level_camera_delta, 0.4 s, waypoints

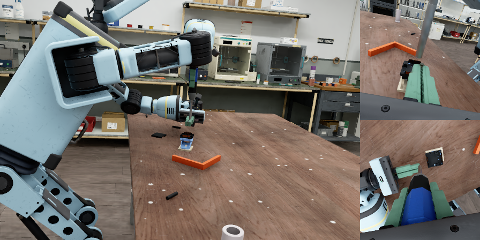R 64 163 1324, 0 100 0, -17 0 -98, 33. L 60 332 1337, -18 12 -98, -98 0 18, 2. Base. Camera 422, 2 23 97, 100 -7 0

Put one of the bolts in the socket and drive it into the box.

R496501502500500500469 L500500500500500500498
